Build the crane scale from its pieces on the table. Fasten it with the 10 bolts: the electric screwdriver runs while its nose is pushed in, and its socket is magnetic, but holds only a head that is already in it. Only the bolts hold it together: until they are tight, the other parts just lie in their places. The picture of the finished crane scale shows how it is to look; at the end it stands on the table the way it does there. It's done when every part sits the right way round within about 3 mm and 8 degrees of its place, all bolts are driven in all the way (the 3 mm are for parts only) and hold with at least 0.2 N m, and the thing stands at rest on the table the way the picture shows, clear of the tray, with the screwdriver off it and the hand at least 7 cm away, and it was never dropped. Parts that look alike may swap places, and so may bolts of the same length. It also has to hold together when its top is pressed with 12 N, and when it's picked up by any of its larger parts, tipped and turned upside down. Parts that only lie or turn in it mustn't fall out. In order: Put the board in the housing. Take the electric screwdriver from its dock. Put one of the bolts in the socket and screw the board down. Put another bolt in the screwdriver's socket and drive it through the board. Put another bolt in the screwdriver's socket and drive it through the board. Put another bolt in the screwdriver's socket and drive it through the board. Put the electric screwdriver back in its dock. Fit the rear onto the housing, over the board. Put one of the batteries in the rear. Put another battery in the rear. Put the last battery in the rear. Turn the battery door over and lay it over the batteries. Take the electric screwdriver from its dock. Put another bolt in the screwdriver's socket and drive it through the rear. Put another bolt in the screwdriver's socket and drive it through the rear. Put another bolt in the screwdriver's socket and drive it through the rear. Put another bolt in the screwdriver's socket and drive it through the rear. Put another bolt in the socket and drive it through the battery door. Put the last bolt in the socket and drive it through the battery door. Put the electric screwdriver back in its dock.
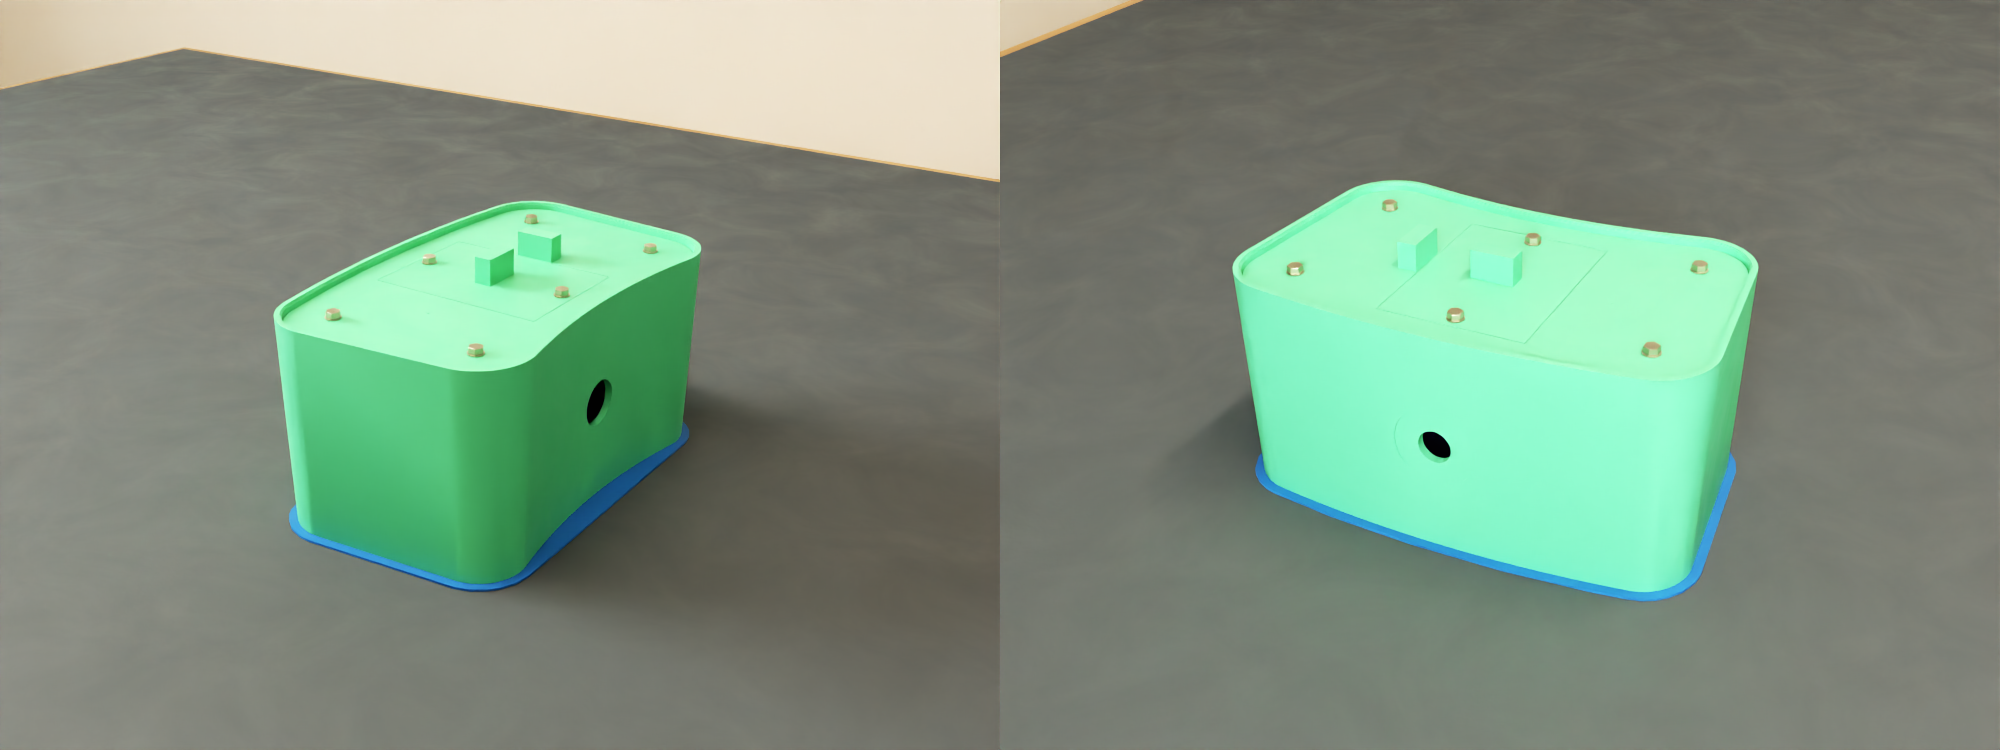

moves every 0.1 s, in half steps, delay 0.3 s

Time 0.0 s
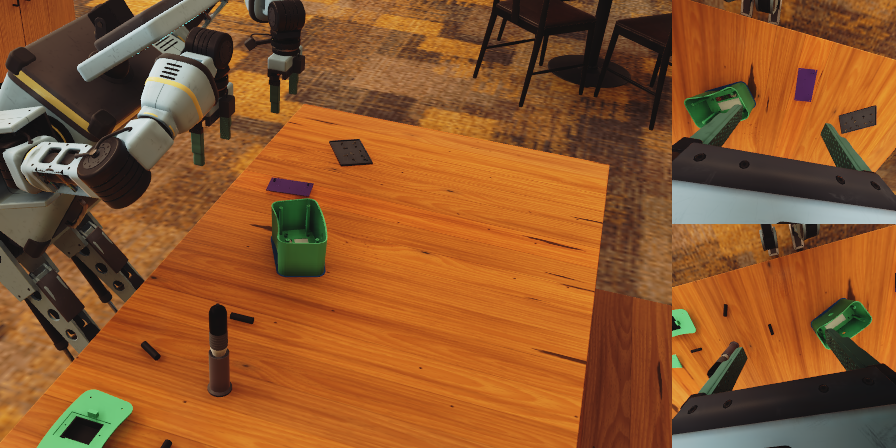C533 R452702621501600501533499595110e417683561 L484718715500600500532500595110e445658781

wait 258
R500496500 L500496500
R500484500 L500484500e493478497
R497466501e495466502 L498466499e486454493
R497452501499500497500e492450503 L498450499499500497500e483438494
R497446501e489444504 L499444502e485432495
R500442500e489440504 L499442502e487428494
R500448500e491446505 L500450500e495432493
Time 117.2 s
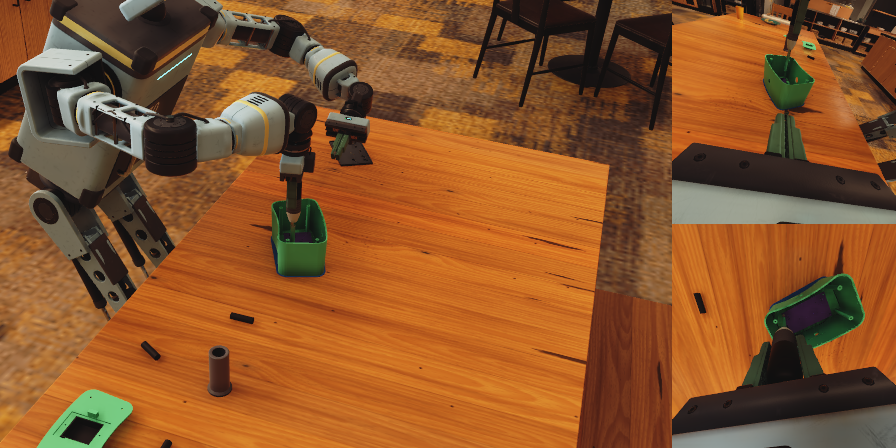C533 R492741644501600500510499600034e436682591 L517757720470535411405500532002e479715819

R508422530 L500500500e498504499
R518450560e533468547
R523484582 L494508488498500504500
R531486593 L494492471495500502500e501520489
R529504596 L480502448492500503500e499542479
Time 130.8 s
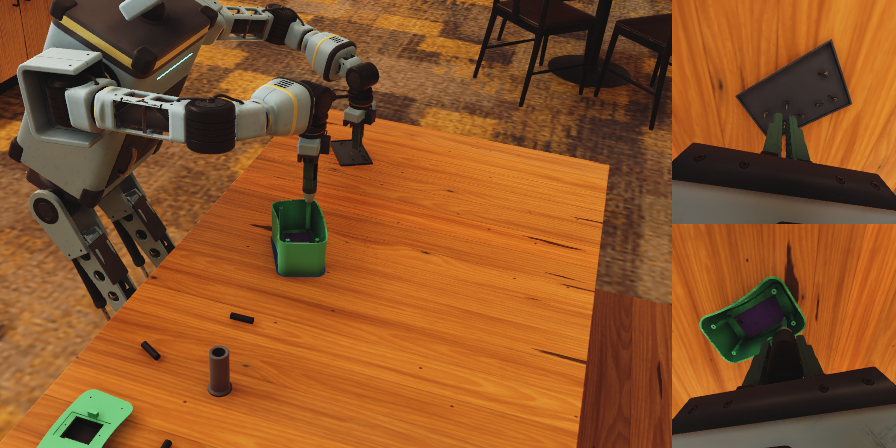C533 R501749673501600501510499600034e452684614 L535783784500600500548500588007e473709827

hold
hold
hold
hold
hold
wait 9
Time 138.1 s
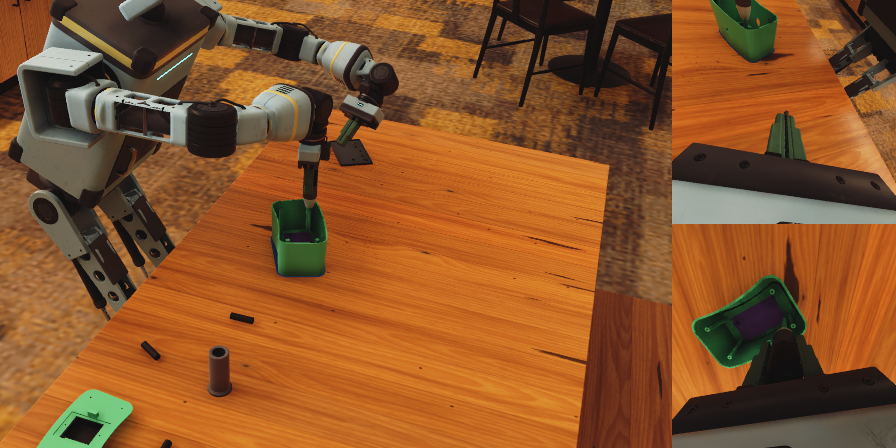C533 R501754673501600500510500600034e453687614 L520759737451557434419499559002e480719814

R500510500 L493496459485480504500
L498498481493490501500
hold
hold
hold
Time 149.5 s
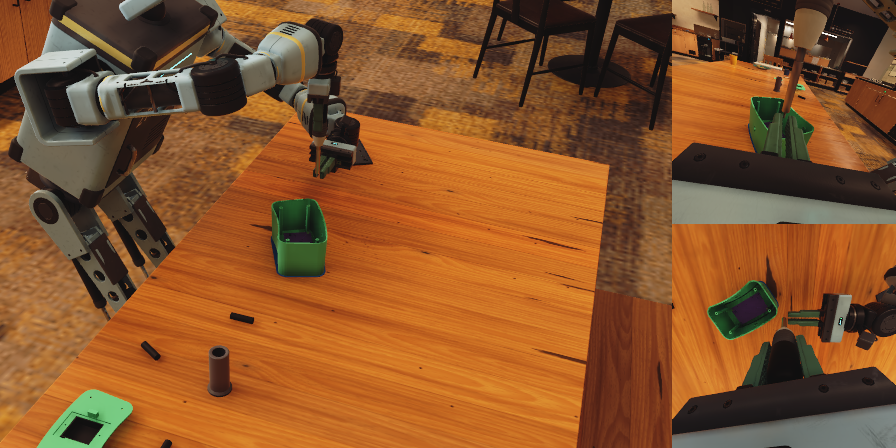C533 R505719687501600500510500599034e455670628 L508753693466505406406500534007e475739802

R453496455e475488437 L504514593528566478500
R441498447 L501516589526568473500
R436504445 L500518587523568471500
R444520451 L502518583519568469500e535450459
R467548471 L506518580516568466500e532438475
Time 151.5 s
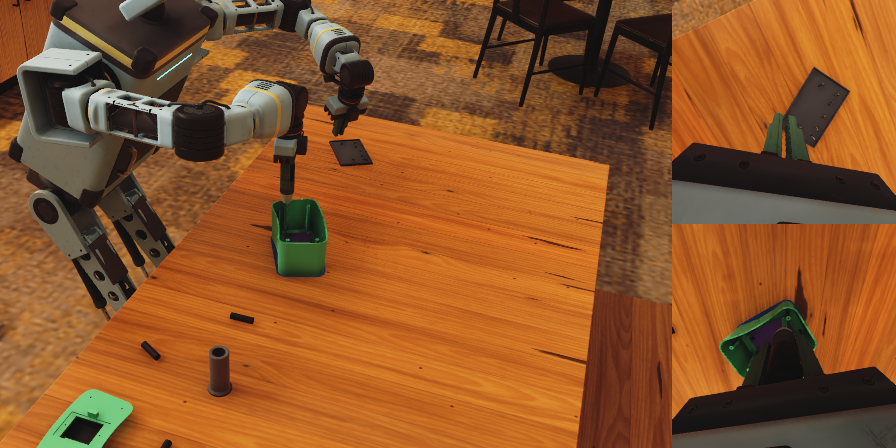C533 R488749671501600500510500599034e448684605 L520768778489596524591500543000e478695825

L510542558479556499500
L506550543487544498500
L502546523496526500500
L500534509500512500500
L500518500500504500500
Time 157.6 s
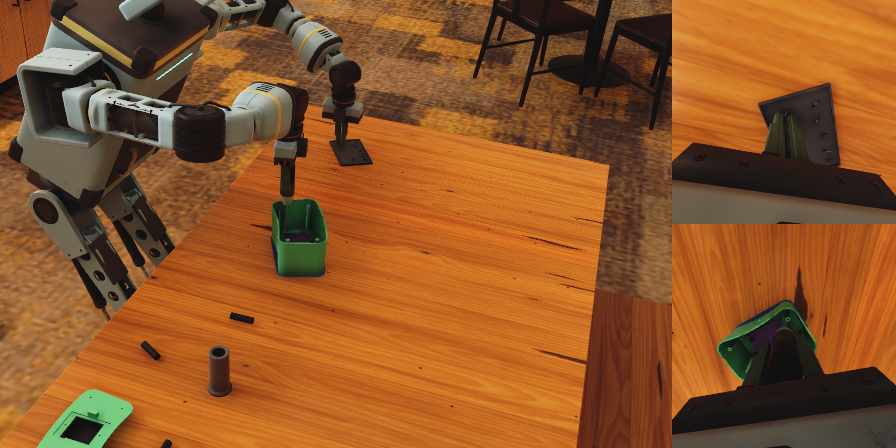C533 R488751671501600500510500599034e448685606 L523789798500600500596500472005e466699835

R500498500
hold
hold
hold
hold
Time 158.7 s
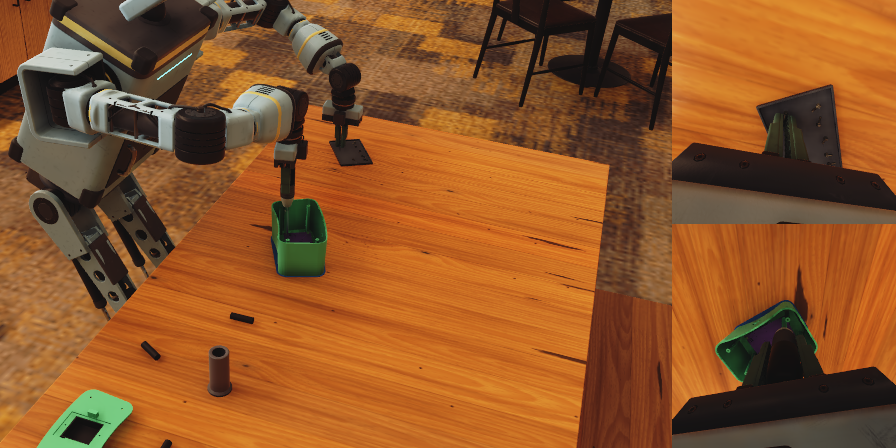C533 R488752671501600500510499599034e448686606 L523790798500600500596500472002e466699835

R501510498
hold
L500486500500494500500e499488502
L500464500500486500500
R498508499 L502440496503466499500
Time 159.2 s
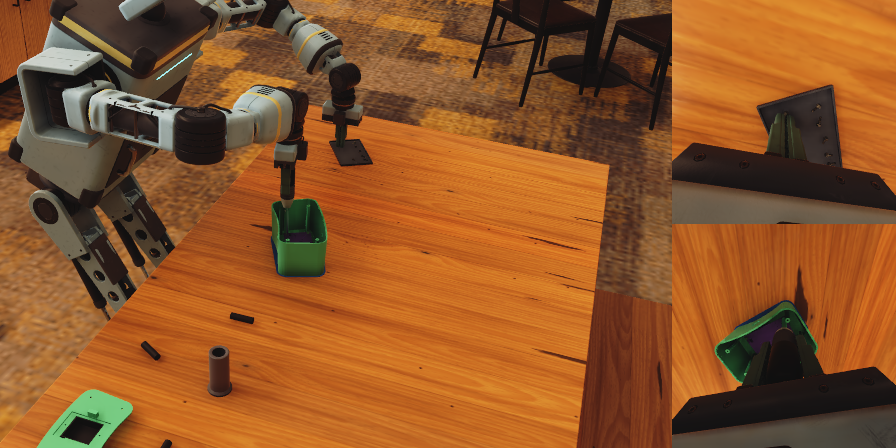C533 R488753671500600500510500599034e448686606 L523790798500600500596500472002e466699835

L501426494506446501500
L500422487514434502500
L495430478522428504500
L494444466525428508500
L495454455526428510500
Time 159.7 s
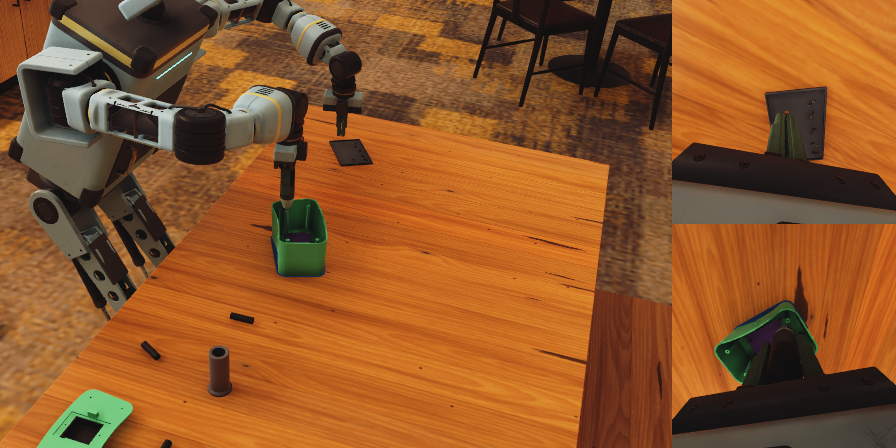C533 R488753671501600500510500599034e448686606 L523776797500600503600500503002e464695837

R500508500 L492468447526428515500e564494444
L490476442524428518500
L488484441520428523500
R501506498 L487490440517428524500
L486494438516428528500
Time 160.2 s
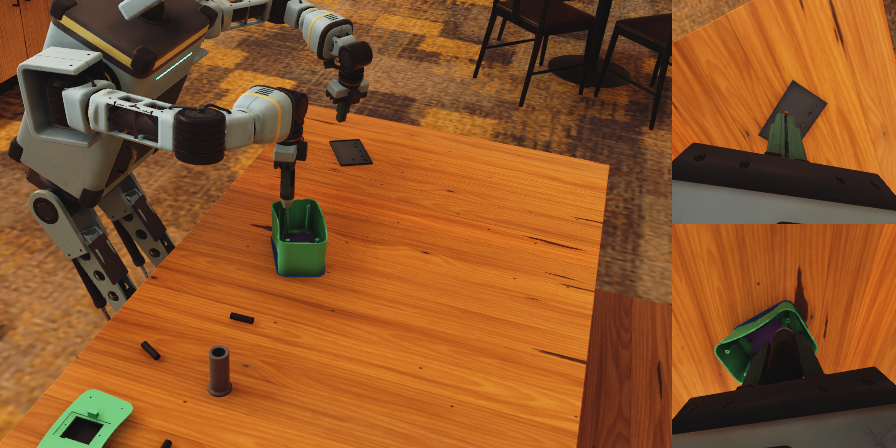C533 R488754671501600500510500599034e448687606 L521763786481596521576500565002e478694824

L487494434510430529500e535510446
R500510500 L488496432506430529500
L489496430503428530500
L490498429498428532500
L494496426494430530500
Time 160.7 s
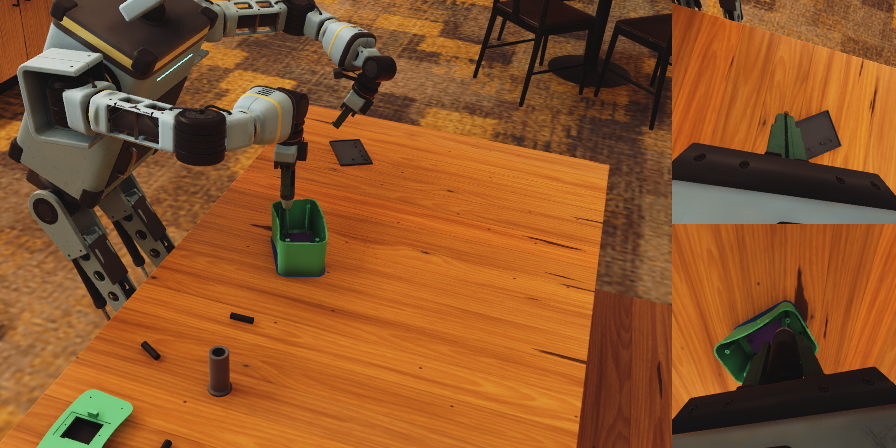C533 R488753671500600500510500599034e448686606 L518760769446584509518501598002e489697810

L494496424491430529500
L498494421486428529500e487518518
L501494419481428526500
L503494415478430523500
L504494413477432520500
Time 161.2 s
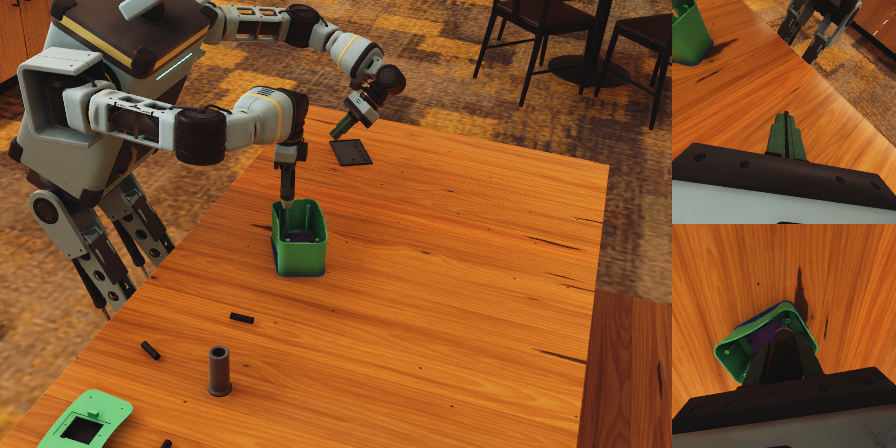C533 R488754671500600500510500599034e448687606 L515759749433564464453500588002e489704808

R501508498 L506494414477434516500e463536540
L506494427480446510500e465540532
L505496447484462506500
L503498470490480502500e486520511
hold
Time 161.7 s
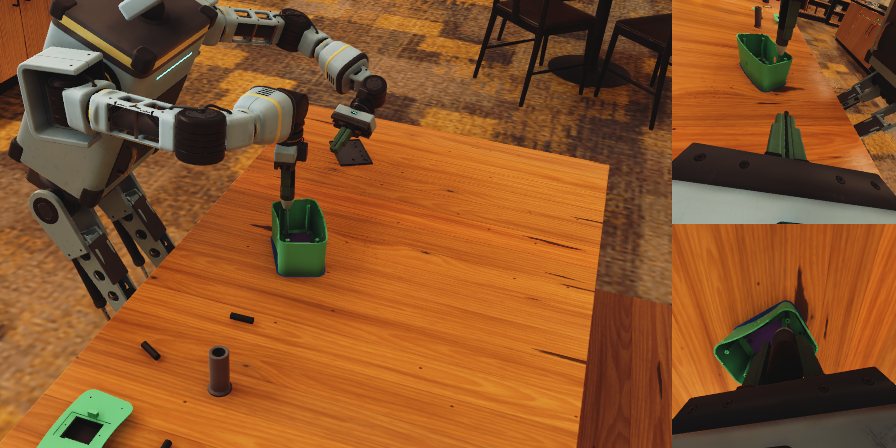C533 R488754671500600500510500599034e448686606 L516758726460541418410499544002e481712817

R498508499 L501500498
hold
R501508498
R501508498
hold
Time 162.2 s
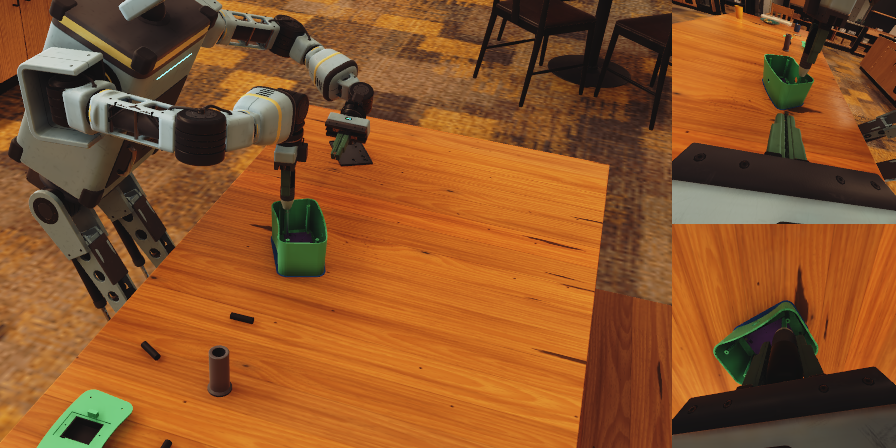C533 R488754671501600500510500599034e448687606 L517757720470535411405500532002e479714818

hold
hold
L500500500500498500500
hold
hold
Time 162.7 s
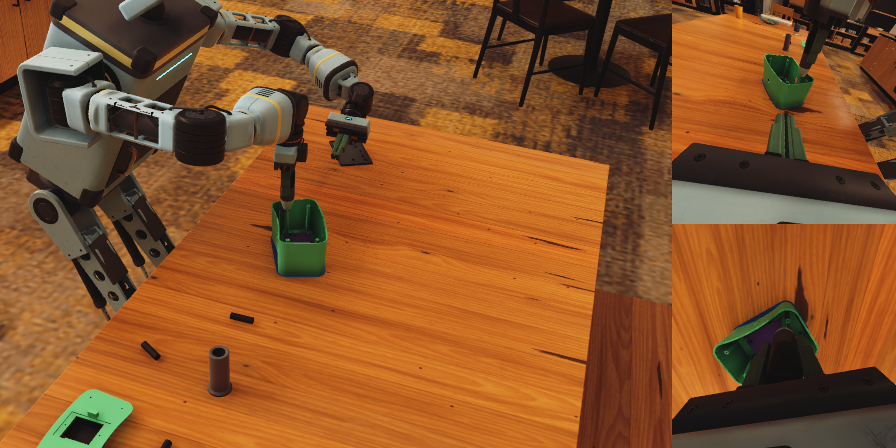C533 R488754671501600500510500599034e448687606 L517757720470535411405500532002e479714818

hold
hold
hold
hold
hold
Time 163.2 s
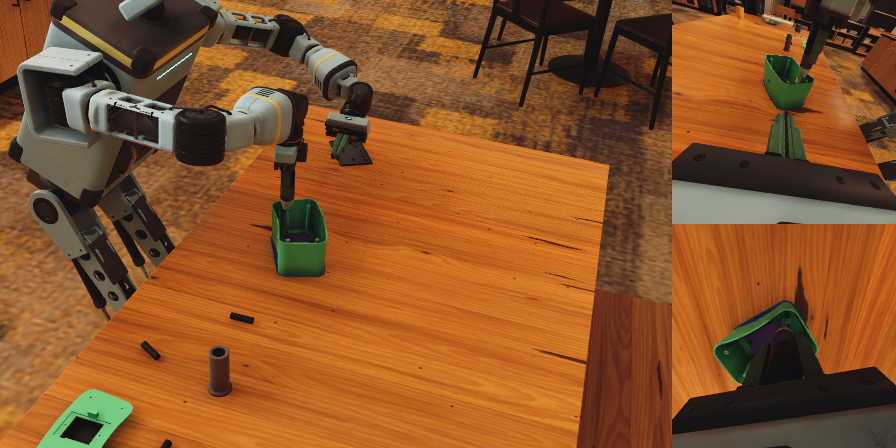C533 R488754671501600500510500599034e448687606 L517757720471535411405500531002e479714819

hold
R501504498
R501490498
R500472500
R500446500
R499424502
R499410502e493448501
R500404500 L500502496
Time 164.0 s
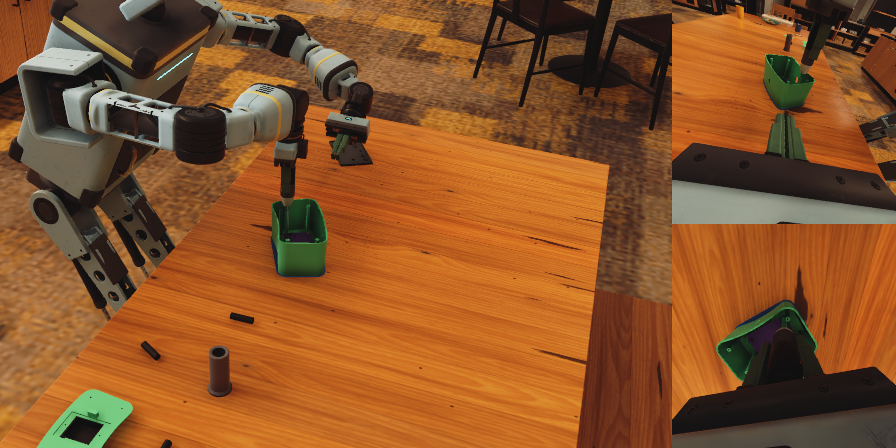C533 R488748671501600500510500599034e448684606 L517757720470535411405500532002e479714819

R502400501 L493502481497500501500e500516491
R507408508 L486502464495500502500e498532486
R530432530 L480500444489500504500e501544476
R553462548 L475500428487500505500e501554465
R565484558 L473502418484500506500
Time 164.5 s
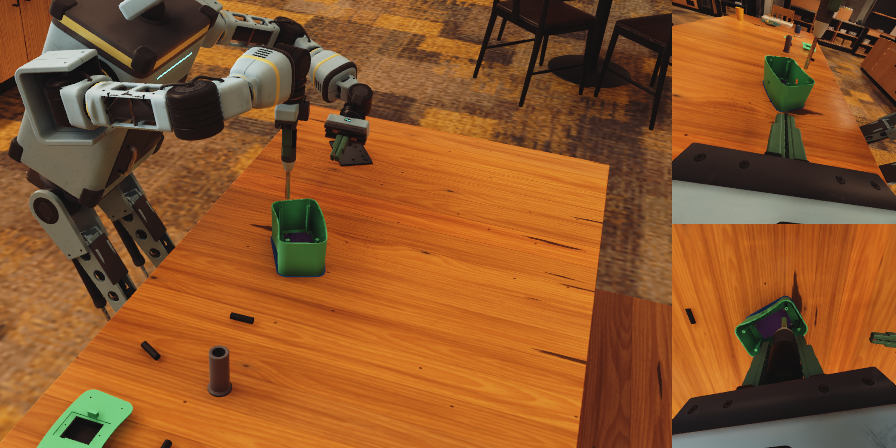C533 R489723672501600500510500599034e446670607 L516757716470533411405500532002e479718817

R564496555 L472500415484500506500
R549504541 L472500420487500505500e502546454
R532504526 L475500428488500503500e495550455
R514502511 L481500447489498504500
R505498504 L488500465492498503500
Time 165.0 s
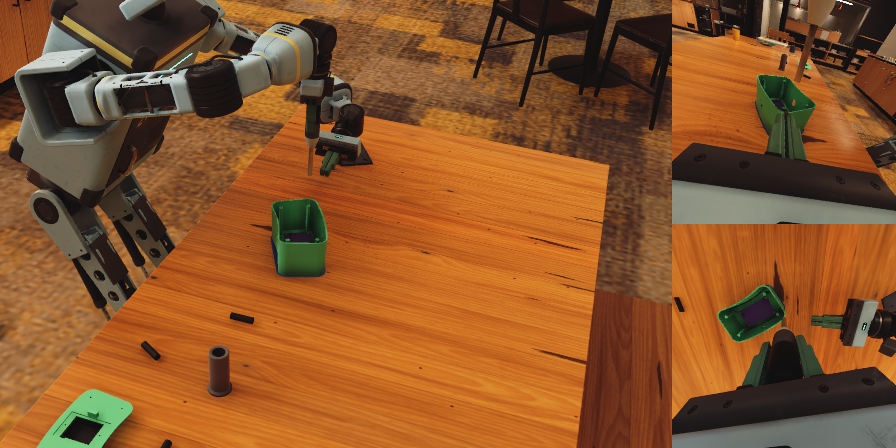C533 R503718685500600500510500599034e454669626 L509757695468520407405500532002e480731806

L494500484
hold
hold
hold
hold
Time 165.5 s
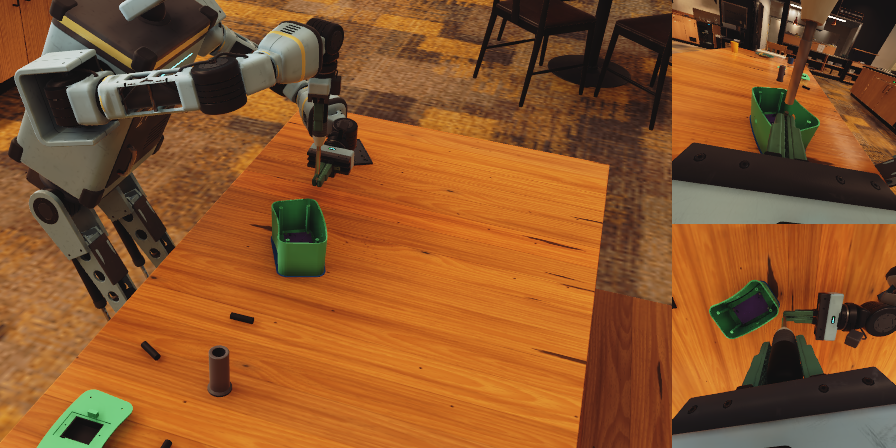C533 R505718687501600500510500599034e455670629 L506757686469514406405500532002e479737800

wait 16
L498496499500500500509
L498488499
L500482500
L500482500500500500509
L500486500
L500490500
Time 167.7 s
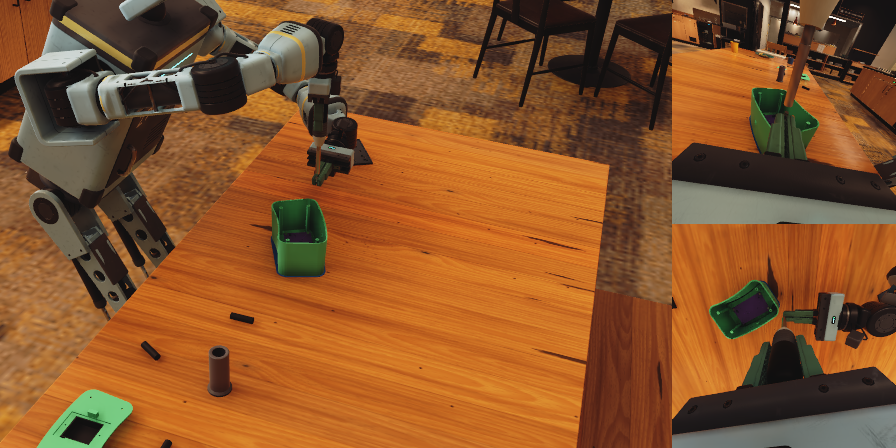C533 R505719687501600500510500599034e455670628 L506756686469514406405500532002e479736801

R500500500 L500490500
L500488500
L500488500
L501490498497500501500
L499492497493500501500
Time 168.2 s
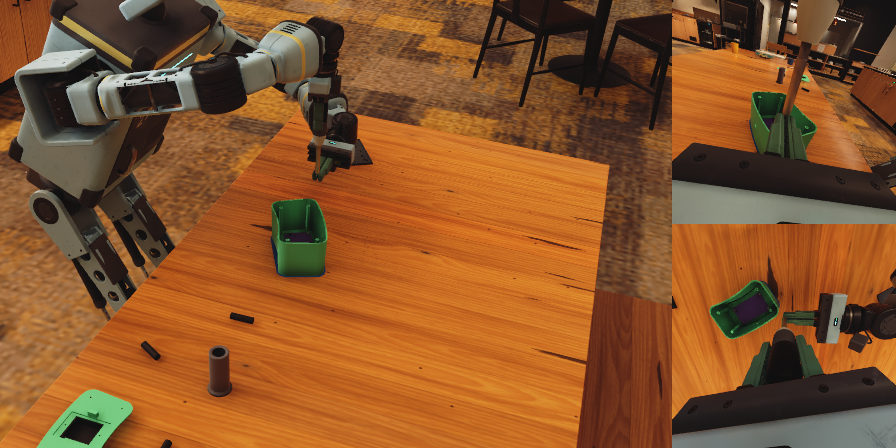C533 R505718687500600500510500599034e455670629 L506753686469514406405500532003e480734801

L499492497489500504500
L498492499488500506500e486524491
L500494500489500504500
L498498499490500502500
L499504497493500501509e489520490
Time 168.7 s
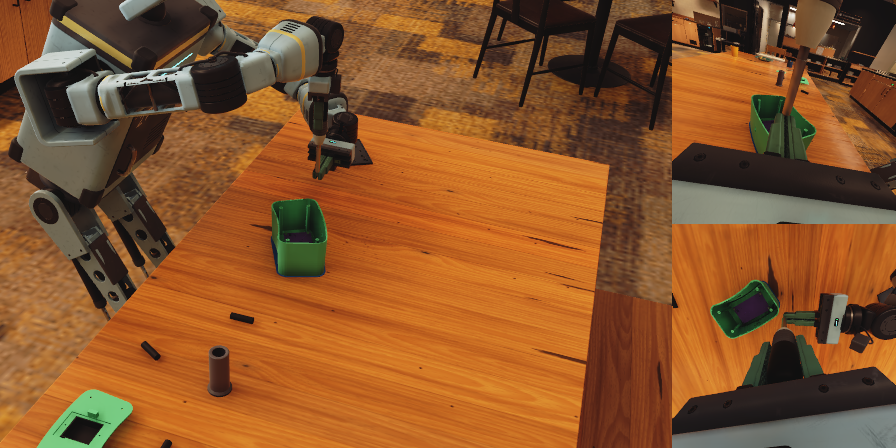C533 R505718687500600500510500599034e455669629 L506752686468510406405499532003e478737800

L500508500
hold
hold
L498500499
hold
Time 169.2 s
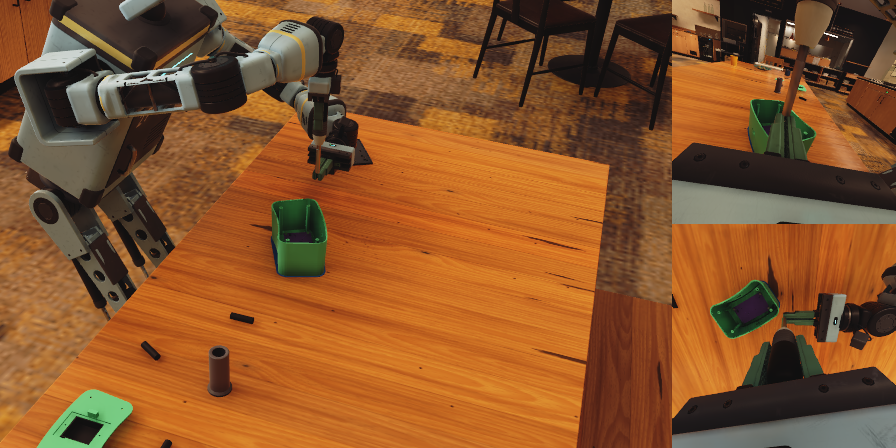C533 R505718687501600500510500599034e455670629 L506753686468504405405500532003e476741799

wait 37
L500500500500500500514
L500500500500500500507
hold
hold
hold
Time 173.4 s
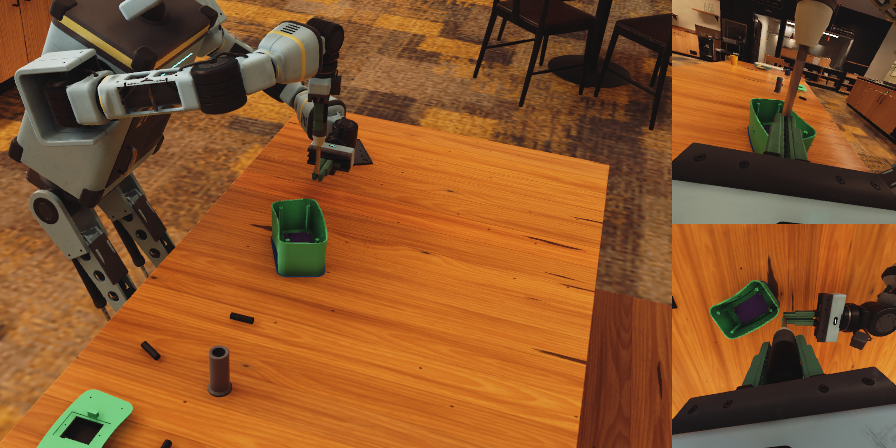C533 R505719687501600500510500599034e455670629 L506753686468504405405500532009e476741799

hold
L502500505
L507500523
L515502543
L521502559507500499500
R498498495 L521504568519500493500
R498498477 L519508571541502484500
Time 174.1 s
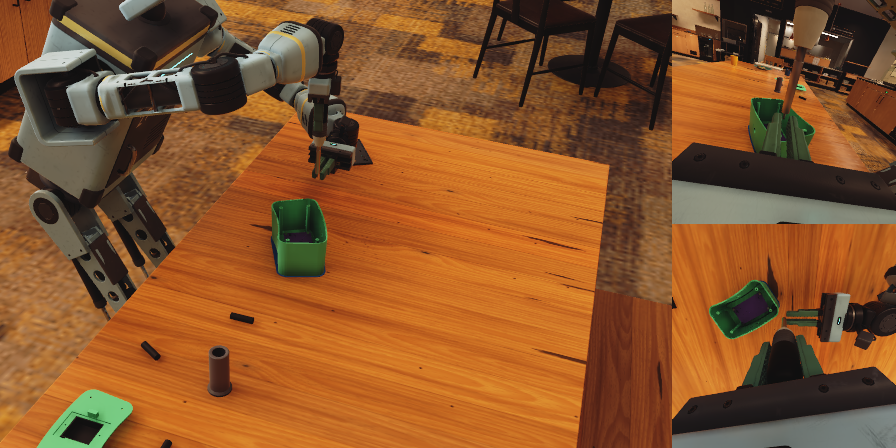C533 R505719687501600500510500599034e455670628 L507753691468504405405500532009e475740802

R500498453 L516514572561502480500
R502496428 L512514572569500476500
R501498410 L506514570572500475500
R499498402 L502508570572500475500
R499498400e468498433 L502506570571500477500e518430509
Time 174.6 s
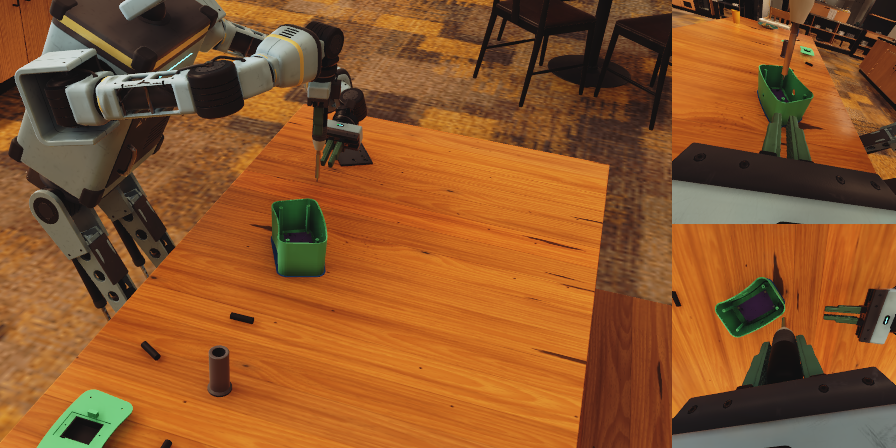C533 R506719677501600500510500599034e452670621 L512756710471547416405500532009e478722815

R500496402 L502504574571500477500
R500506411 L501500576571500477500
R500536436 L499496575569500478500
R500562462 L499494571561500480500
R501578485 L499494557545500484500
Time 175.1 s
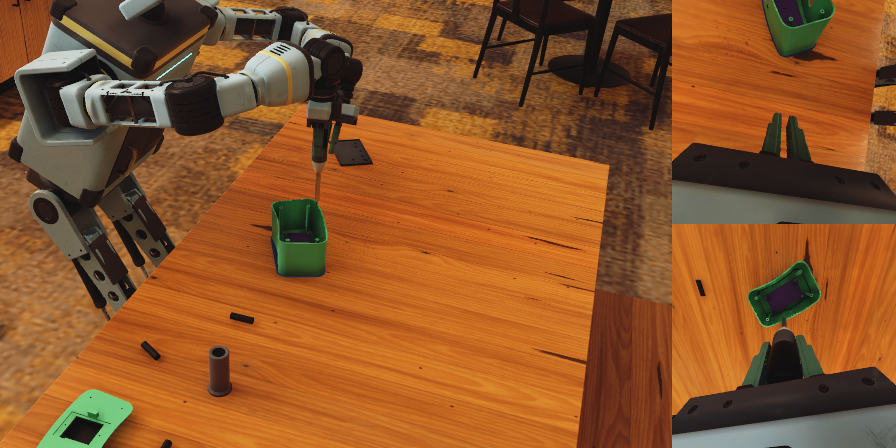C533 R506719651501600500510500599034e444671604 L512757730488593464405500532009e483705818

R501580498 L499496539529502492500
R500582500 L499498521514502498500
R500574500e502532496 L499500506
R500558500
R500536500 L498500499500500500500
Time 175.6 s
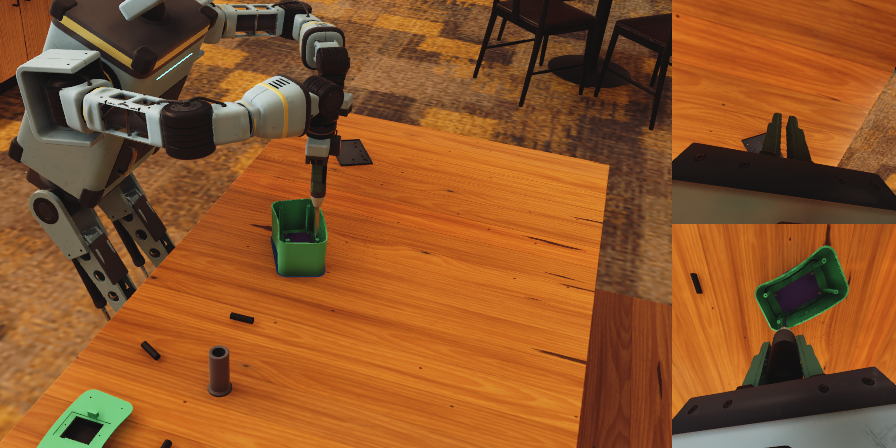C533 R506740646501600500510500599034e444682600 L512755743500600499405500532009e485701816

R500514500
hold
hold
hold
hold
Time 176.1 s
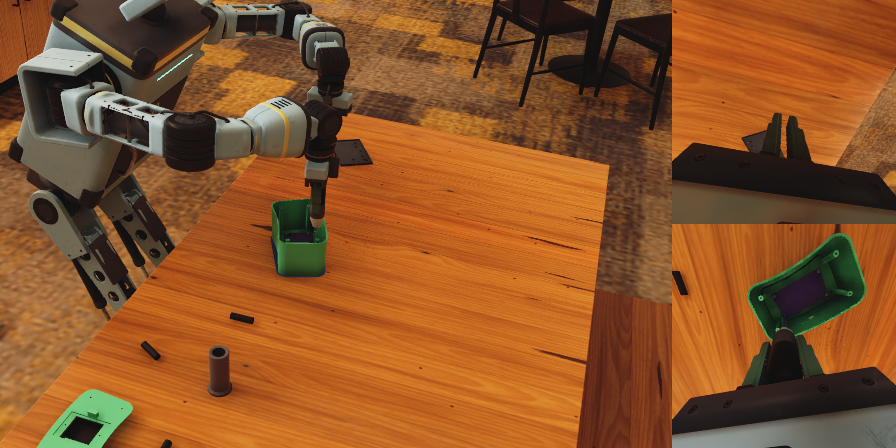C533 R506749646501600500510500599034e444686600 L512756743500600500405500532009e485701815

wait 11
R499500502
R498504504
R498506504
R499504502
R500504500
R500504500
R500504500
R500504500
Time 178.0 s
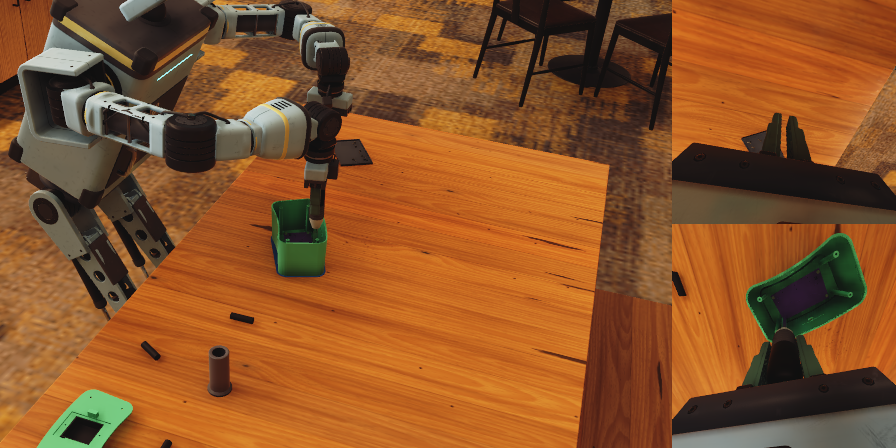C533 R506750646501600500510500599034e444687600 L512756743500600500405500532009e485701815

R500504500
R500502500
R500502500
hold
hold
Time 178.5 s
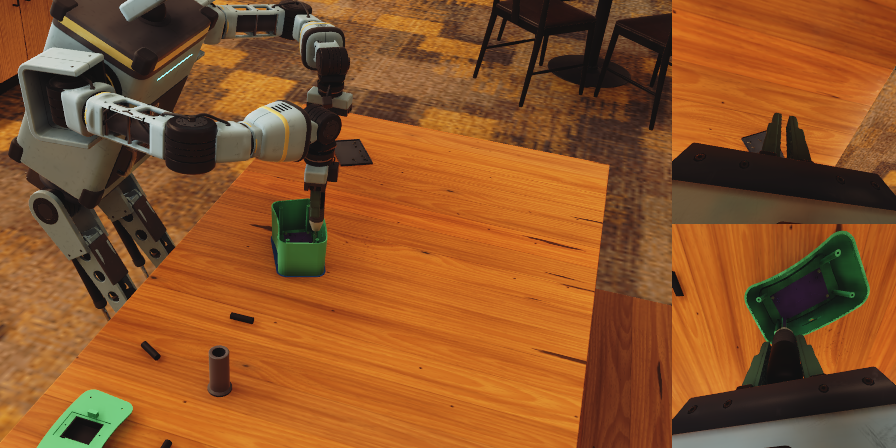C533 R506752646501600500510500599034e444688600 L512756743500600500405500532009e485701815

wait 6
R500504500
R500508500
R498510499
R498510499
hold
hold
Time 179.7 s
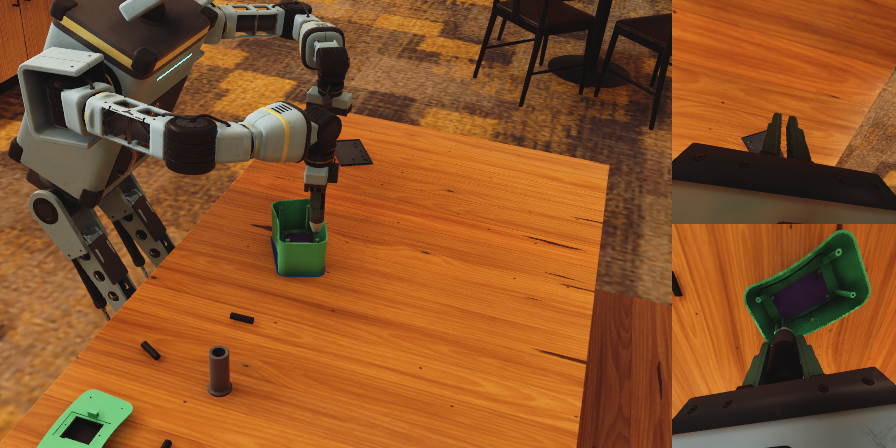C533 R506753646501600500510500599034e444688600 L512756743500600500405500532009e485701815

R500508500
hold
R500510500
hold
hold
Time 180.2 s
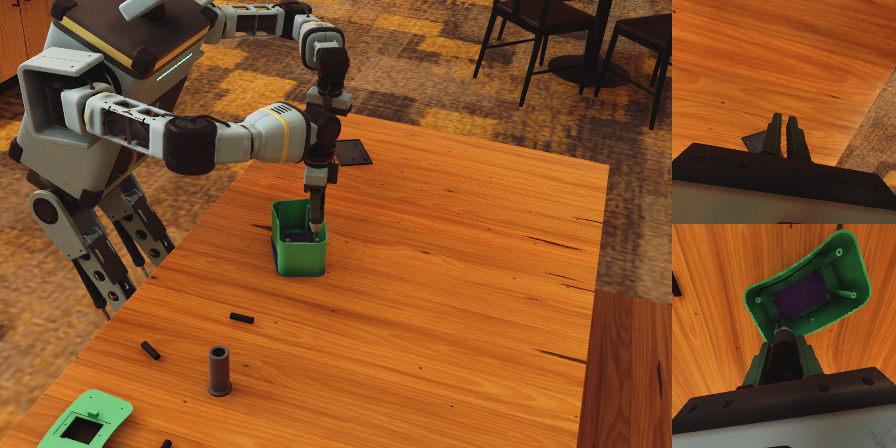C533 R506753646501600500510500599034e444688600 L512756743500600500405500532009e485701815

R498508499
hold
hold
hold
hold
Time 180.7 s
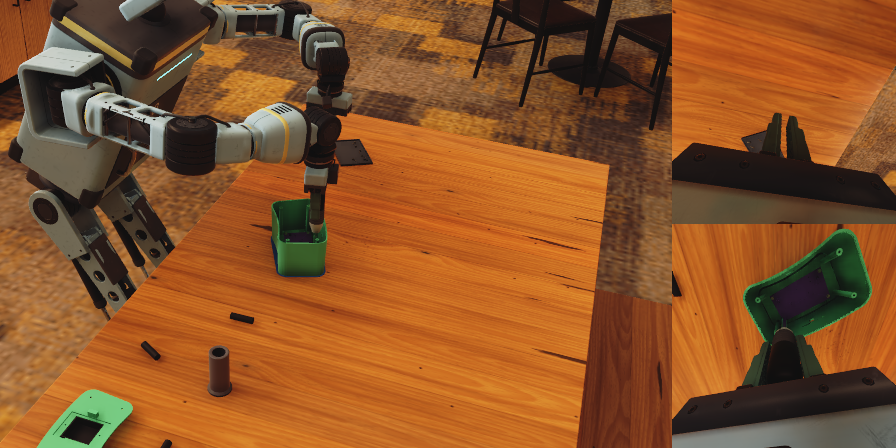C533 R506753646501600500510500599034e444689600 L512756743500600500405500532009e485701815

R500510500
hold
hold
R499510497
hold
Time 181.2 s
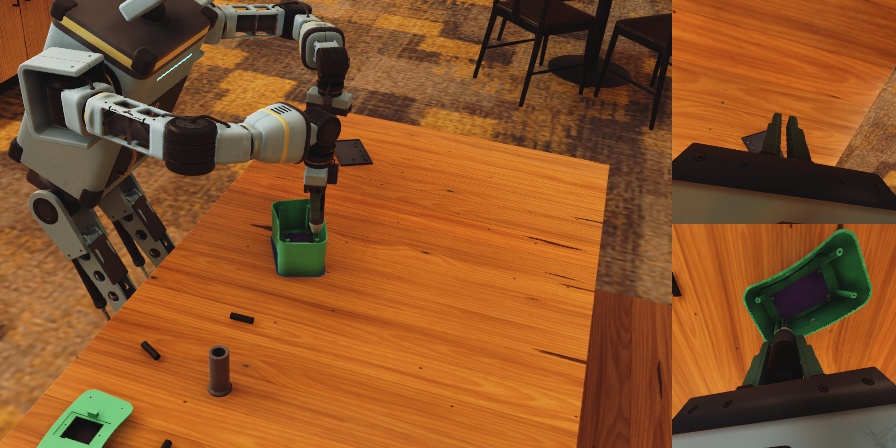C533 R506753646501600500510500599034e444689600 L512756743500600500405500532009e485701815

hold
hold
hold
R500510500
hold
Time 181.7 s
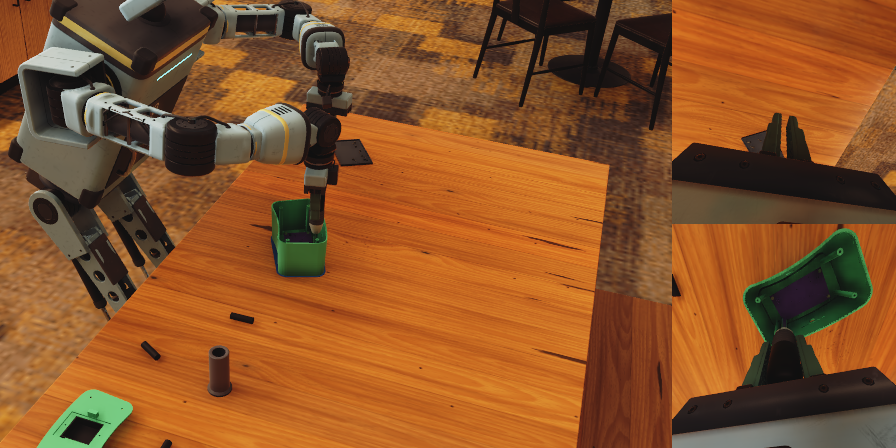C533 R506754646501600500510500599034e444689600 L512756743500600500405500532009e485701815

hold
hold
hold
hold
R498510499
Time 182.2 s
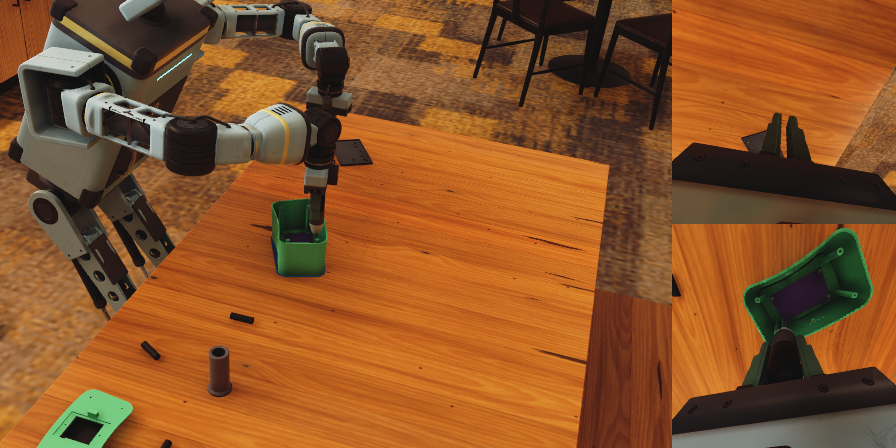C533 R506754646501600500510500599034e444689600 L512756743500600500405500532009e485701815

hold
hold
hold
hold
hold
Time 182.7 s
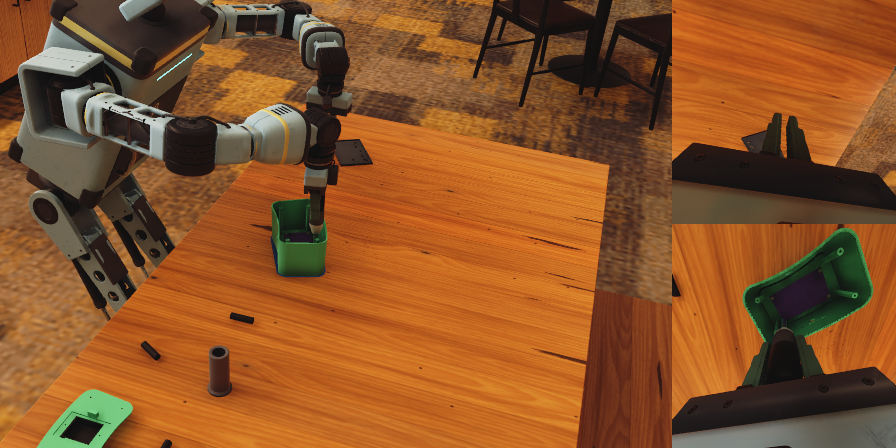C533 R506754646501600500510500599034e444689600 L512756743500600500405500532009e485701815

hold
hold
hold
hold
hold
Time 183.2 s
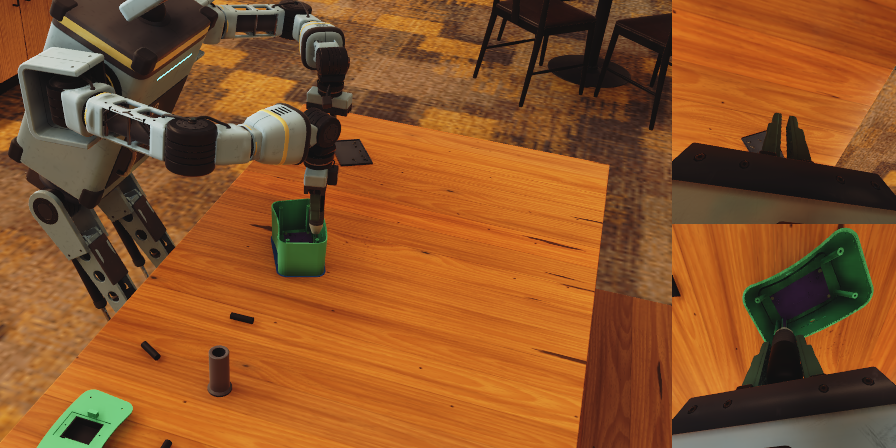C533 R506754646501600500510500599034e444689600 L512756743500600500405500532009e485701815

hold
hold
hold
hold
R498510499500500500500
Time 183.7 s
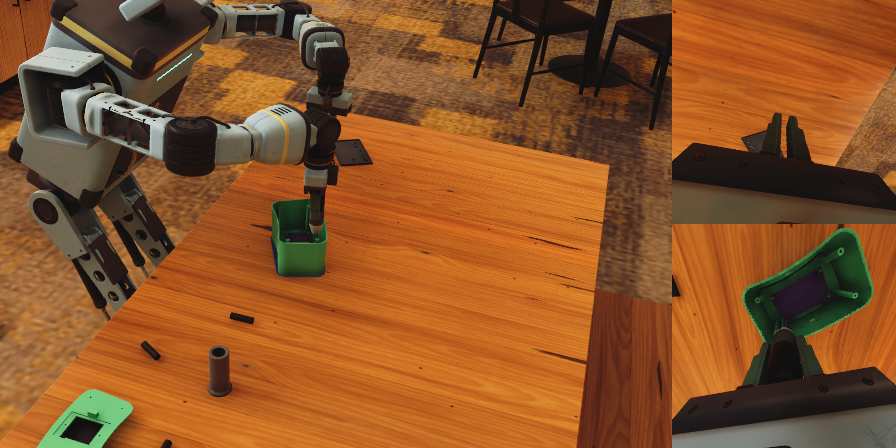C533 R506754646501600500509500600034e444689600 L512756743500600500405500532009e485701815

hold
hold
R501508498
hold
hold
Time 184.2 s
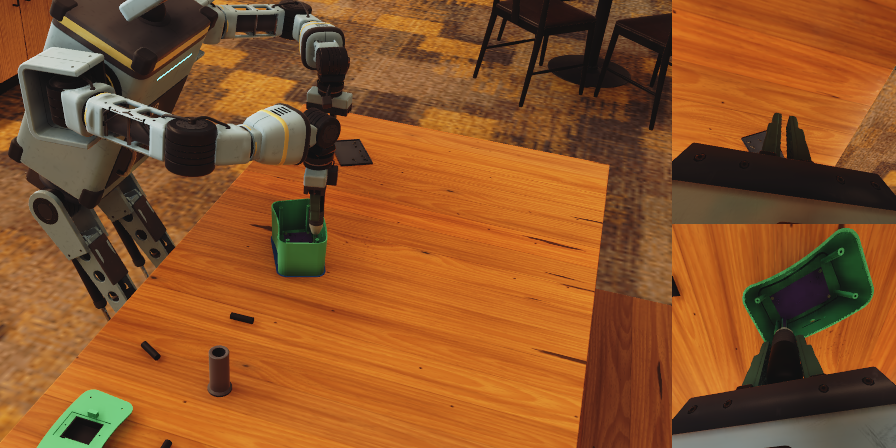C533 R506754646501600500510500600034e444689600 L512756743500600500405500532009e485701815

hold
hold
hold
hold
hold
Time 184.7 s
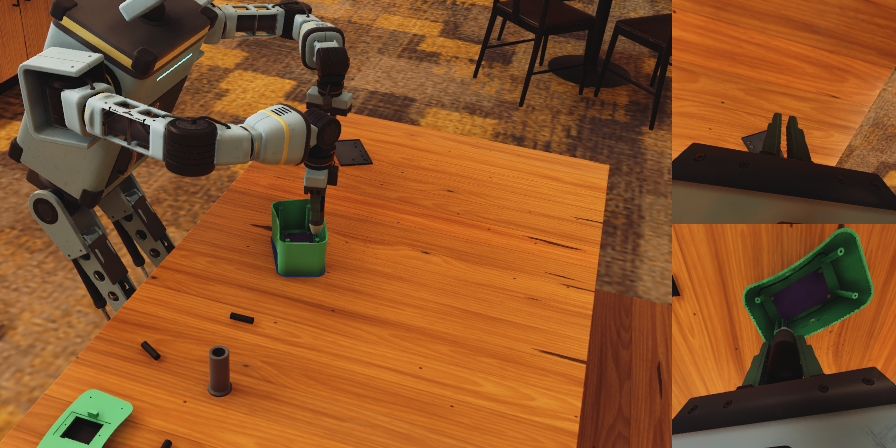C533 R506754646501600500510500600034e444689600 L512756743500600500405500532009e485701815

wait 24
R500500500
R500480500
R498458499
R498432499
R499424502
R501424503e496458503
R502424501 Le500494500
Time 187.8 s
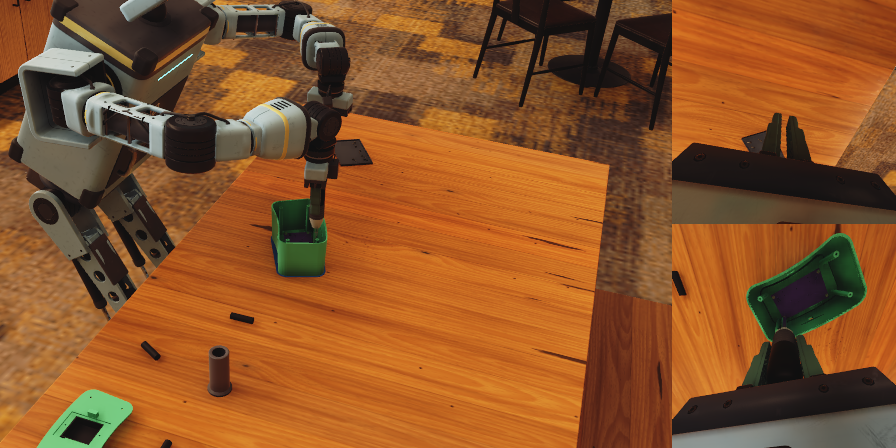C533 R506746646501600500510500599034e444685599 L512756743500600500405500532009e485701815

R500424500
R494430488500502500500
R482450460500506500500
R472464433500512500500
R465480416500516500500
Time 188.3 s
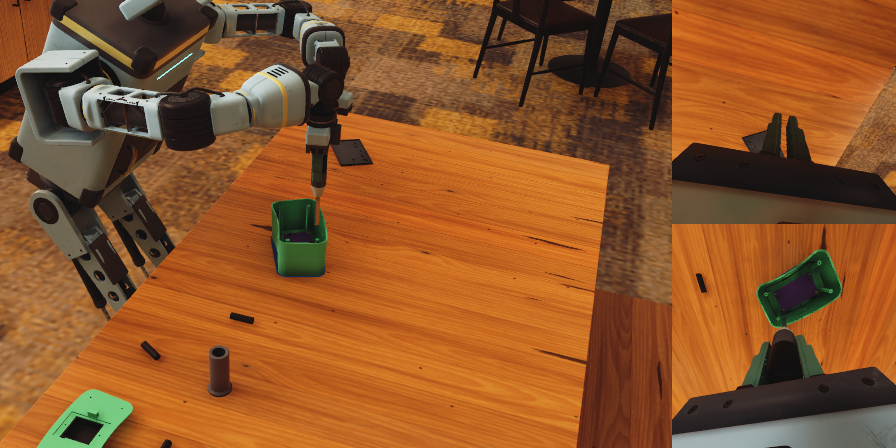C533 R505726645501600500511500599034e442674600 L512756743500600500405500532009e485700815

R461492410500518500500
R460496408500522500500
R459498409500524500500
R460498408500524500500e438502454
R460496408499524502500
